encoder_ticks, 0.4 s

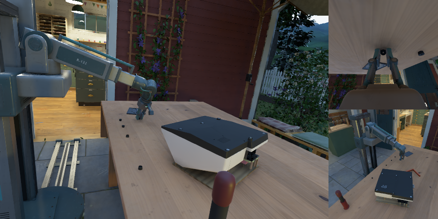R joints 5 72 28 62 25 -82 -116, 543 54 782, -12 43 -90, -96 -27 0, 15. Torso joints 668. Base. Camera 263 -1073 1163, 35 90 -26, 94 -34 10
2101,2864,28,62,2331,1113,730,15,668,0,0,2048

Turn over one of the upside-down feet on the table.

2109,2860,29,64,2349,1104,718,30,668,0,0,2048
